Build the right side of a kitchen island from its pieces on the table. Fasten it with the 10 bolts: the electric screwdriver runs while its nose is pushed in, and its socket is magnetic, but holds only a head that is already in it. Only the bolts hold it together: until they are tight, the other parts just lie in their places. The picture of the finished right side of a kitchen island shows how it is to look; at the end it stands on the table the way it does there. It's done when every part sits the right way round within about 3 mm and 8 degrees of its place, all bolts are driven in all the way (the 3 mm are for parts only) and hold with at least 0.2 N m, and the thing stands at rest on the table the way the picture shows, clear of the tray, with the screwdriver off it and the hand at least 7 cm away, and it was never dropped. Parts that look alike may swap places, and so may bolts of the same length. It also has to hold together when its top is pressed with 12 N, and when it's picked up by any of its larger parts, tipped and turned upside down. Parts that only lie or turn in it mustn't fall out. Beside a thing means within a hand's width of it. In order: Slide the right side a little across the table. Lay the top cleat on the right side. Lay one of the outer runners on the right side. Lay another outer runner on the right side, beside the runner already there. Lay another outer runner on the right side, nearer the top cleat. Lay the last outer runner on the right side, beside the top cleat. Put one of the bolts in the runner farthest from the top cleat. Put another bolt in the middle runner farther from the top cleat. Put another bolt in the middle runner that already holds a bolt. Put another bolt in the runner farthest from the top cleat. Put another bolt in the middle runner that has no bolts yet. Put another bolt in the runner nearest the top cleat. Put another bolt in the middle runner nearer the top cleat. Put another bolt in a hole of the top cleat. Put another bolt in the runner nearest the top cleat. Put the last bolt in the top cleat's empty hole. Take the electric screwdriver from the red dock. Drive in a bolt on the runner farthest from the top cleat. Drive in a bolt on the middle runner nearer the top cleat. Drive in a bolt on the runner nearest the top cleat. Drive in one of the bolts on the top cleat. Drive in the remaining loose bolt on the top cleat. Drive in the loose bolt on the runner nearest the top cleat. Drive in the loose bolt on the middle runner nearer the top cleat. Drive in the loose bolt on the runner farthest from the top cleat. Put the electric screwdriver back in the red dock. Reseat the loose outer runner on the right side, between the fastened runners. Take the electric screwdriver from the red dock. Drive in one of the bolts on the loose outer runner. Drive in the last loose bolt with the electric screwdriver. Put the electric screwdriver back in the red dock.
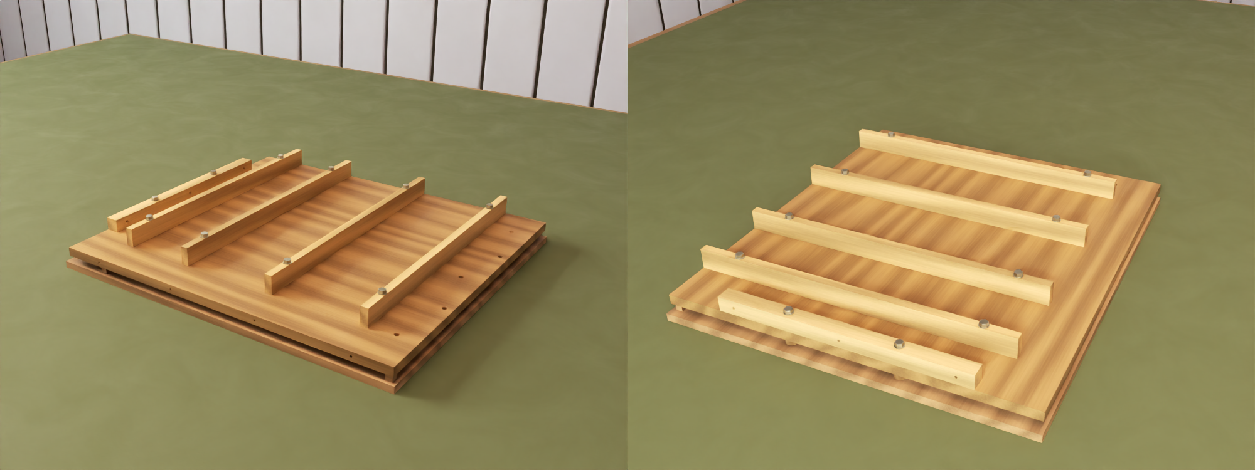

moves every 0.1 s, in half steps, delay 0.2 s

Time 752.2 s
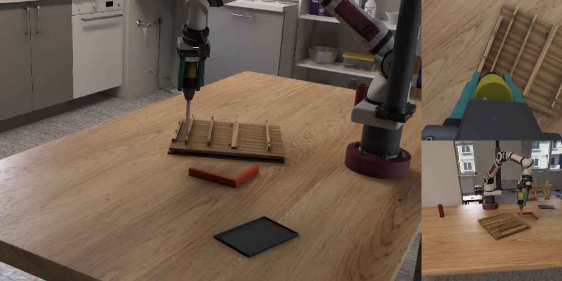C519 R488602643489595529596503528038

R498506501
hold
hold
hold
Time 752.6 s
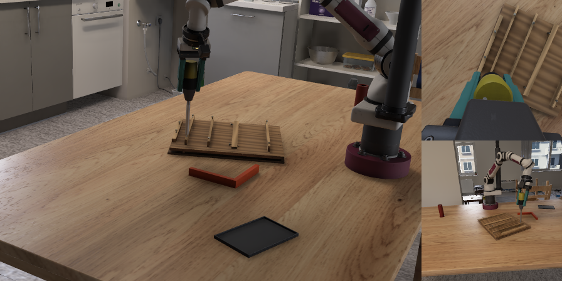C519 R488603643489595528596503528038

R500506500
hold
hold
hold
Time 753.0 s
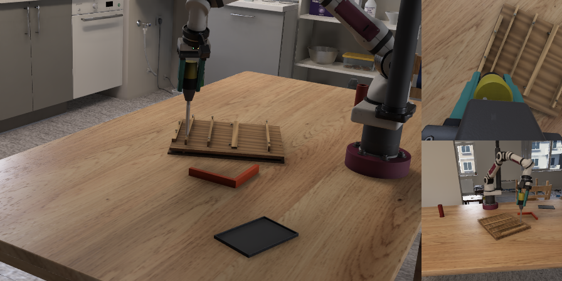C519 R488603643489595528596503528038

hold
R500506500
hold
hold
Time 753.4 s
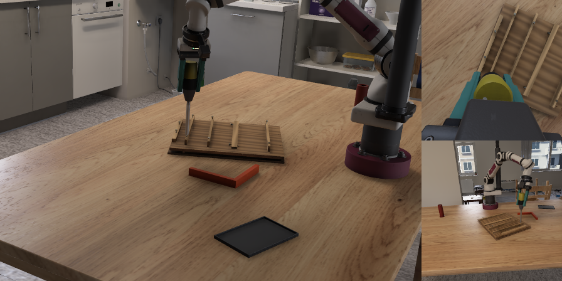C519 R488603643489595528596503528038

hold
hold
hold
hold
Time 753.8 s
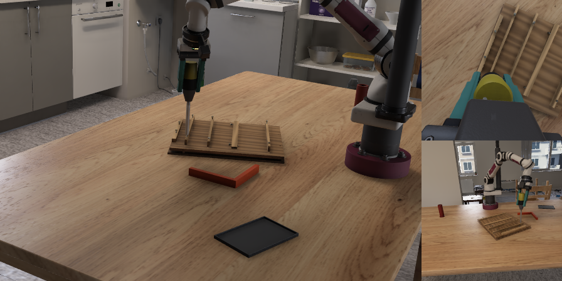C519 R488603643489595528596503528038

R500506500
hold
hold
hold
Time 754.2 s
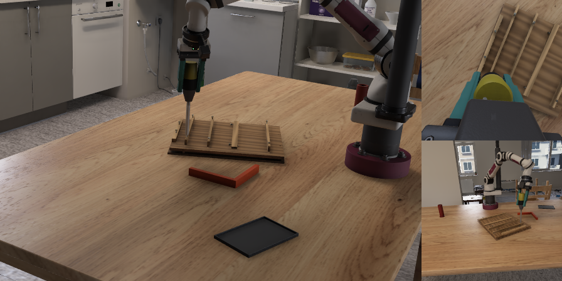C519 R488603643489595528596503528038

hold
R500506500
hold
hold
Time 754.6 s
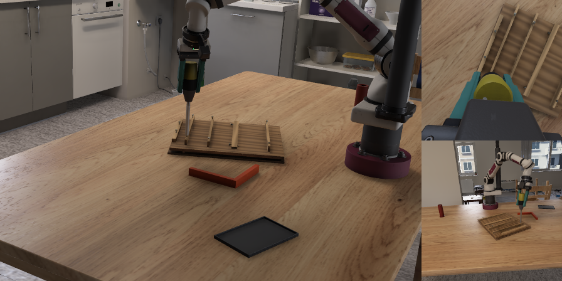C519 R488603643489595528596503528038

hold
hold
hold
hold
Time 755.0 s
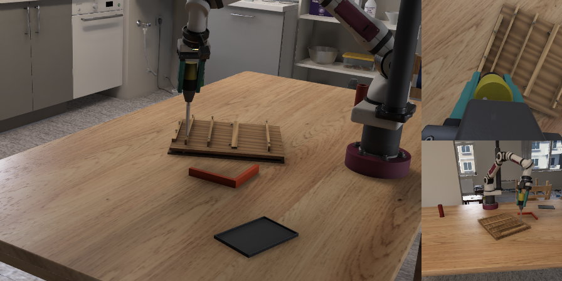C519 R488603643489595528596503528038

R500506500
hold
hold
hold
